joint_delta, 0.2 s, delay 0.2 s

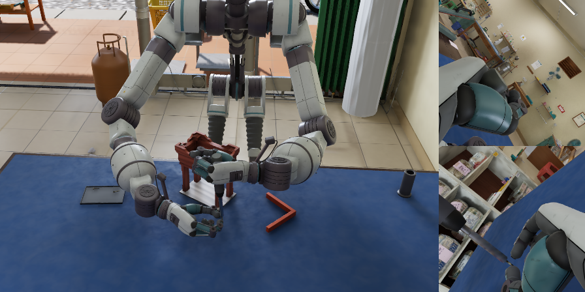R joints 70 30 -54 69 138 -40 -7, 830 -3 843, -26 96 -15, 97 26 -2, 4, tips 24 41 134, 27 76 135, 9 54 93. L joints 70 16 -31 76 118 -58 15, 796 -92 1053, -51 -86 4, -86 50 -7, 0, tips 46 -80 126, 30 -52 80, 7 -50 80. Torso joints 435. Base. Camera 1868 71 1803, -83 -7 -55, -8 100 0

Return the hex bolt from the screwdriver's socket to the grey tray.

R499499499503498504502499t500500500i500499500m500500500 L502502498501498499502500t499498498i500500500m501500500 B500500500
